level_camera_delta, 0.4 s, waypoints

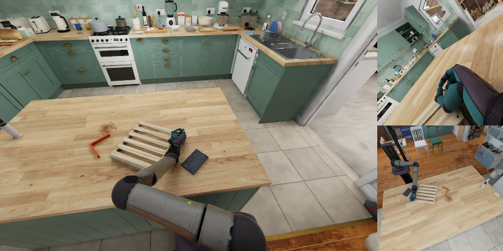R -83 713 670, -44 12 89, 90 -2 44, 0, tips 18 38 106, 19 53 108, 7 44 69, -10 41 62, -21 40 56. Base. Camera 767, 0 71 71, 100 0 0

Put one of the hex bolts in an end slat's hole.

R500502501t500502499i501499499m500500501r500500500l500500500
